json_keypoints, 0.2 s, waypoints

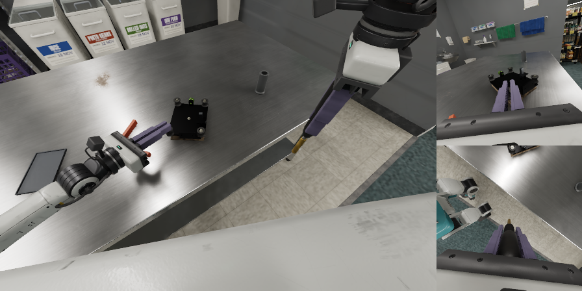R 340 -260 219, 0 0 -100, 79 -62 0, 34. L 514 101 75, 69 -70 -19, -72 -70 0, 8. Camera 140 -12 482, 55 -9 -83, -17 -99 0
{"right": {"points": [339.9, -260.3, 338.7, 318.9, -243.1, 218.6, 361.6, -276.8, 218.7]}, "left": {"points": [431.4, 185.8, 97.6, 503.8, 91.7, 74.9, 523.5, 111.0, 75.0]}}

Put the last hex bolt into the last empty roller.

{"right": {"points": [339.8, -260.1, 339.8, 322.7, -246.1, 219.7, 357.6, -273.6, 219.8]}, "left": {"points": [428.7, 188.2, 97.5, 503.7, 96.6, 75.0, 518.3, 110.9, 75.0]}}
